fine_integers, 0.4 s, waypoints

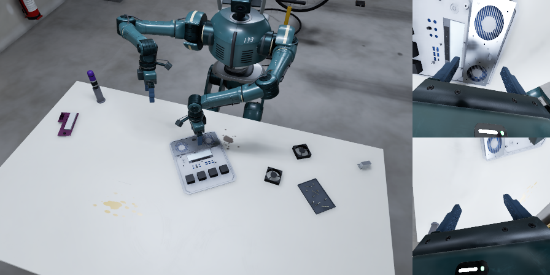R 435 -299 268, 24 0 -97, 78 59 19, 94. L 449 -83 74, 0 0 -100, -82 -58 0, 91. Base. Camera 1256 210 1136, -59 -18 -78, -29 96 0
43524,-29937,26789,13246,26036,1586,9359,44867,-8326,7427,-27847,14465,-49,9122,0,0,0

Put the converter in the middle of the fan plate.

43529,-29945,26779,13248,26036,1583,9359,44857,-8288,8771,-27849,14452,-9,9122,0,0,0
